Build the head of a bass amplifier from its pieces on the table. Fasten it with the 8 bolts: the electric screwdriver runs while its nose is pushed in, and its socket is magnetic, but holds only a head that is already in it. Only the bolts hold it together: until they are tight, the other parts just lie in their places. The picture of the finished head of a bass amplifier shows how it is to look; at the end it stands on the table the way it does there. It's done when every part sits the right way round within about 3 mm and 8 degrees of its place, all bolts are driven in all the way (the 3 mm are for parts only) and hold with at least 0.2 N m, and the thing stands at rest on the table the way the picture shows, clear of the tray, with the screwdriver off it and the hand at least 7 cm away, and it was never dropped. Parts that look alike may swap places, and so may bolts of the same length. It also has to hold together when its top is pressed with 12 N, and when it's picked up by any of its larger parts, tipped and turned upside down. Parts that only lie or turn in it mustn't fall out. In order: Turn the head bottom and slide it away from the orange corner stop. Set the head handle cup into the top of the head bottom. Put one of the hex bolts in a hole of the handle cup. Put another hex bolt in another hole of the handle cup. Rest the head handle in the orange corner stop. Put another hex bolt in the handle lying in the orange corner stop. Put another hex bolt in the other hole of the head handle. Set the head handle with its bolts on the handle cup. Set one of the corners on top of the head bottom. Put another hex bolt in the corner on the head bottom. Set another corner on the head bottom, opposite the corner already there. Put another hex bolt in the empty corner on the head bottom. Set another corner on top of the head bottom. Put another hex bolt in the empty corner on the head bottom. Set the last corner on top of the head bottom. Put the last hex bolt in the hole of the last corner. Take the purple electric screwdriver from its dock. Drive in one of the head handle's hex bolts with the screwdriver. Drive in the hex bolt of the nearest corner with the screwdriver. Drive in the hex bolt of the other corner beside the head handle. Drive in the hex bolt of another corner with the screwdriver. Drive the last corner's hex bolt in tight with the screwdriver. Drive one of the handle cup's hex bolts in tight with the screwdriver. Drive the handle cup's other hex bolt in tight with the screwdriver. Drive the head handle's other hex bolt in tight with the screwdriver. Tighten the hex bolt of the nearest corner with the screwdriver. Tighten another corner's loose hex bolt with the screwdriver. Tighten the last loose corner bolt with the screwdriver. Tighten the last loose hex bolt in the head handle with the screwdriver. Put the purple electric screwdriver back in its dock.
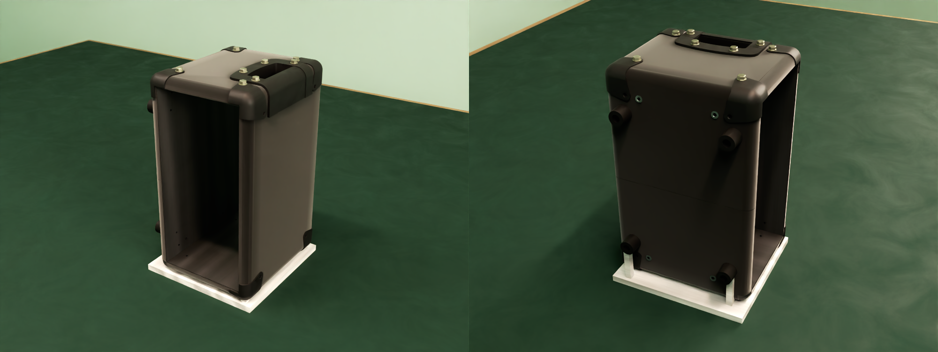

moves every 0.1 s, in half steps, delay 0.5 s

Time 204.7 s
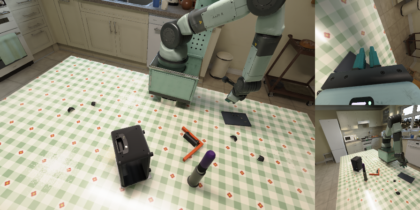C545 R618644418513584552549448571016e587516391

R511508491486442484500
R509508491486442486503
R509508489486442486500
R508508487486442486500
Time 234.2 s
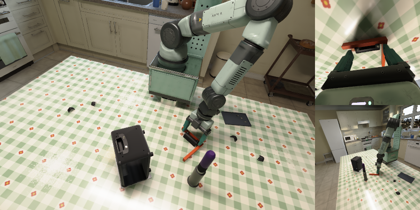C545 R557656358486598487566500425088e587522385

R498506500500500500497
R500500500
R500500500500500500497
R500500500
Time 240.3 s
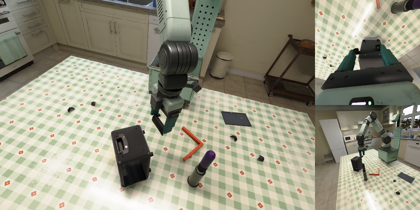C545 R512602334494600498549502413073e506492397

R421522458501510494500
R444548469501508496500
R464564479500506498500
R483556490
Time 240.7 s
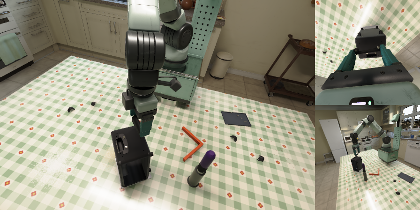C545 R494595325497600500543501410073e494498397

R495540495
R500518500
R500506500
hold
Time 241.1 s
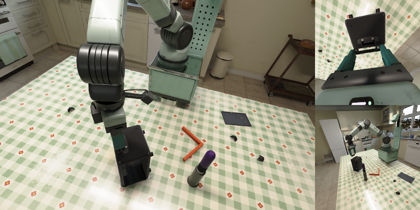C545 R480602317501600501537501407073e483509391

hold
hold
hold
hold
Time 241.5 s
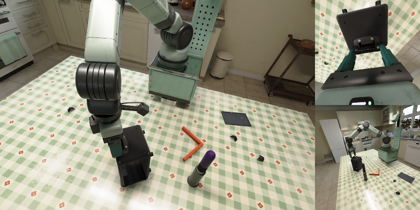C545 R478609316501600501537501407073e480514388

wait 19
R502504500
R504510501498500500500e490506503
R504510501
R502506500
hold
hold
hold
hold
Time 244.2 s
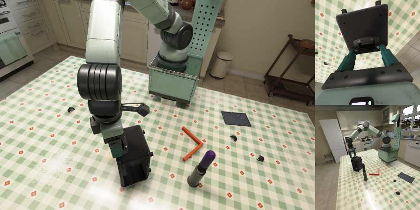C545 R479610316501600501537500407073e480514388

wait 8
R500502500
hold
hold
hold
hold
hold
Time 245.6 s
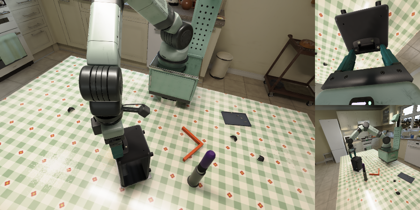C545 R479611316501600500537500407073e479515388

hold
hold
hold
R500502498
R500504498
R500504500
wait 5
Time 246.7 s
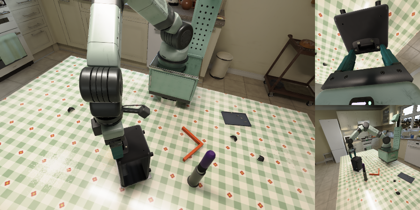C545 R479611316501600500537500407073e479515388

hold
hold
hold
hold
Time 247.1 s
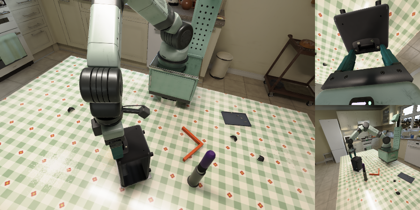C545 R479612316501600500537500407073e479515388

hold
hold
Re492506503
R498500500
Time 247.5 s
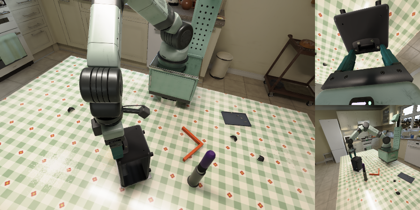C545 R479612316501600500537500407073e479515388

hold
hold
hold
hold
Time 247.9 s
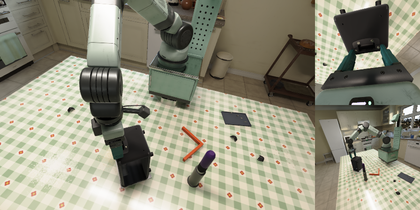C545 R479611316501600500537500407073e479515388

hold
hold
hold
hold
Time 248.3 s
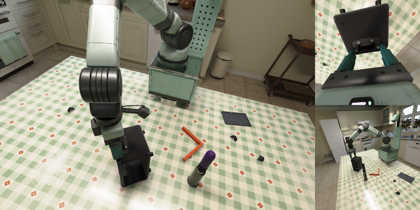C545 R479611316501600500537500407073e478516388

hold
hold
hold
hold
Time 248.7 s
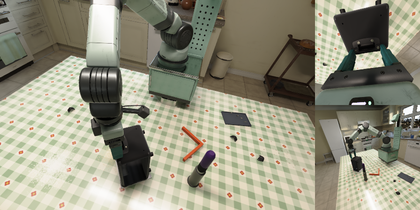C545 R479611316501600500537500407073e478516388

hold
hold
hold
hold
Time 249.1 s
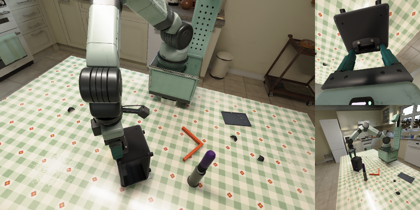C545 R479611316501600500537500407073e478516388

hold
hold
hold
hold
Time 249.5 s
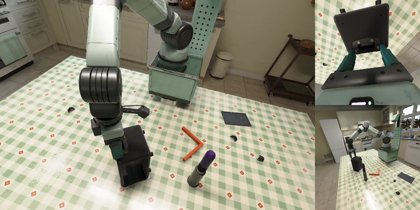C545 R479611316501600500537500407073e478516388

hold
hold
hold
hold
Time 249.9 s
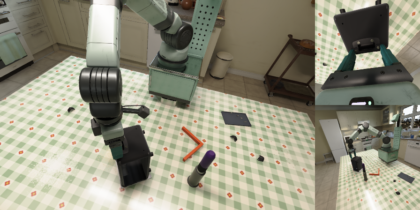C545 R479611316501600500537500407073e478516388

hold
hold
hold
hold
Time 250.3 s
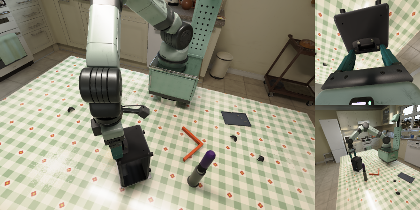C545 R479611316501600500537500407073e478516388

hold
hold
hold
hold
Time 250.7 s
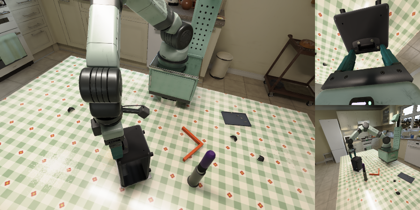C545 R479611316501600500537500407073e478516388

hold
hold
hold
hold
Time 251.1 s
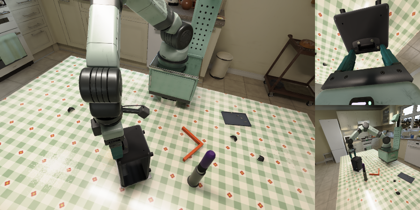C545 R479611316501600500537500407073e478516388

hold
hold
hold
hold
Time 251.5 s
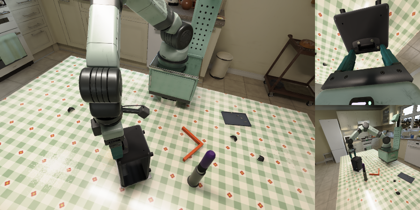C545 R479611316501600500537500407073e478516388

hold
hold
hold
hold
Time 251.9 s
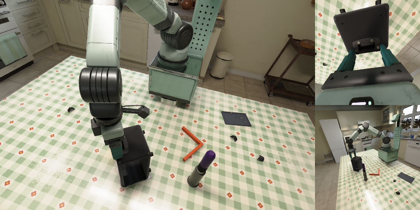C545 R479611316501600500537500407073e478516388

hold
hold
hold
hold
hold
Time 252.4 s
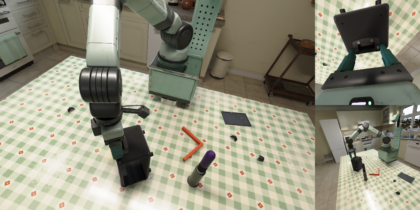C545 R479611316501600500537500407073e478516388

hold
hold
hold
hold
